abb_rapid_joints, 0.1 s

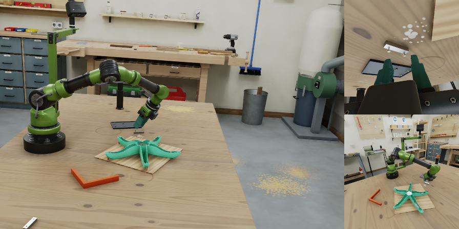R joints 12 61 54 80 -44 88 41, 380 229 49, -46 26 -85, -49 -87 0, 34. Camera 527 -1404 626, 1 95 -30, 100 2 7
MoveAbsJ [11.6,61.1,53.8,80.2,-44.4,88.1,41.4], vmax, fine, tool0;
g_MoveTo 34.1;

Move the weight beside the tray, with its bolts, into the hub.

MoveAbsJ [6.8,61.8,52.8,75.7,-51.3,94.5,31.5], vmax, fine, tool0;
